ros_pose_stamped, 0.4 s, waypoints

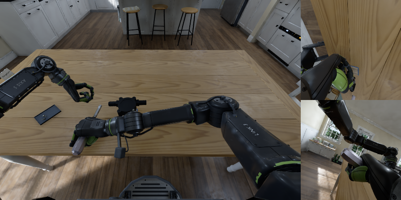R 260 262 149, -21 64 -74, 11 77 63, 0, tips 34 65 102, 20 39 67, 5 39 67, -10 33 62, -22 32 59. L 521 284 130, 38 -79 -47, 62 -16 77, 0, tips 18 -41 105, 19 -54 107, 7 -45 63, -10 -43 56, -22 -42 50. Base. Head 0 50. Camera 100 3 586, 64 0 -77, 0 -100 0
right_pose: {position: {x: 0.2602, y: 0.2619, z: 0.1485}, orientation: {x: -0.018, y: -0.933, z: -0.340, w: 0.117}}
right_gripper: {position: 0.0000}
right_thumb: {thumb_x: 0.0343, thumb_y: 0.0655, thumb_z: 0.1016}
right_index: {index_x: 0.0202, index_y: 0.0395, index_z: 0.0666}
right_middle: {middle_x: 0.0051, middle_y: 0.0387, middle_z: 0.0667}
right_ring: {ring_x: -0.0095, ring_y: 0.0334, ring_z: 0.0621}
right_little: {little_x: -0.0222, little_y: 0.0321, little_z: 0.0589}
left_pose: {position: {x: 0.5214, y: 0.2839, z: 0.1303}, orientation: {x: 0.761, y: 0.397, z: -0.017, w: 0.513}}
left_gripper: {position: 0.0000}
left_thumb: {thumb_x: 0.0185, thumb_y: -0.0406, thumb_z: 0.1052}
left_index: {index_x: 0.0192, index_y: -0.0539, index_z: 0.1068}
left_middle: {middle_x: 0.0067, middle_y: -0.0447, middle_z: 0.0630}
left_ring: {ring_x: -0.0100, ring_y: -0.0433, ring_z: 0.0557}
left_little: {little_x: -0.0217, little_y: -0.0419, little_z: 0.0505}
base: {forward: 0.0000, left: 0.0000, turn_left: 0.000}
head: {pan: 0.000, tilt: 0.871}

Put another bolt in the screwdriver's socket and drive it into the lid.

right_pose: {position: {x: 0.2605, y: 0.2616, z: 0.1492}, orientation: {x: -0.018, y: -0.934, z: -0.339, w: 0.115}}
right_thumb: {thumb_x: 0.0333, thumb_y: 0.0693, thumb_z: 0.0990}
right_index: {index_x: 0.0204, index_y: 0.0444, index_z: 0.0565}
right_middle: {middle_x: 0.0047, middle_y: 0.0457, middle_z: 0.0547}
right_ring: {ring_x: -0.0108, ring_y: 0.0444, ring_z: 0.0541}
right_little: {little_x: -0.0216, little_y: 0.0406, little_z: 0.0503}
left_pose: {position: {x: 0.4980, y: 0.2475, z: 0.1368}, orientation: {x: 0.810, y: 0.260, z: -0.029, w: 0.525}}
left_thumb: {thumb_x: 0.0212, thumb_y: -0.0574, thumb_z: 0.0949}
left_index: {index_x: 0.0231, index_y: -0.0368, index_z: 0.0918}
left_middle: {middle_x: 0.0068, middle_y: -0.0447, middle_z: 0.0629}
left_ring: {ring_x: -0.0104, ring_y: -0.0428, ring_z: 0.0558}
left_little: {little_x: -0.0211, little_y: -0.0415, little_z: 0.0509}
base: {forward: 0.0000, left: 0.0001, turn_left: 0.000}
